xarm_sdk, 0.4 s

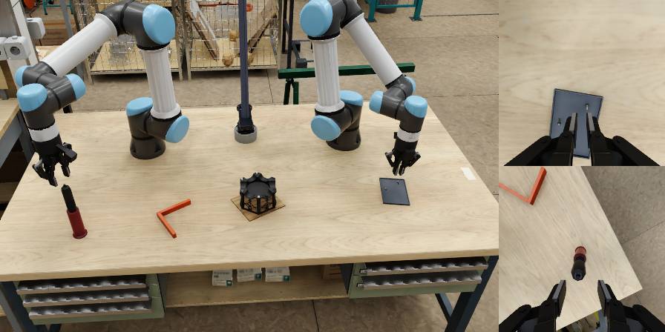R 554 -602 264, 0 1 -100, 86 -50 -1, 46. L 360 558 72, -1 -3 -100, 1 100 -3, 13. Camera 1720 -78 1168, -79 4 -61, 6 100 -1
right.set_servo_cartesian([553.7, -601.9, 264.3, -179.7, -0.8, 59.8])
right.set_gripper_position(458)
left.set_servo_cartesian([359.8, 558.1, 71.8, -178.5, -0.5, 179.4])
left.set_gripper_position(134)

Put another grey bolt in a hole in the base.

right.set_servo_cartesian([553.9, -601.7, 264.3, -179.6, -0.7, 59.8])
left.set_servo_cartesian([357.3, 566.2, 55.1, -180.0, -0.1, 178.6])
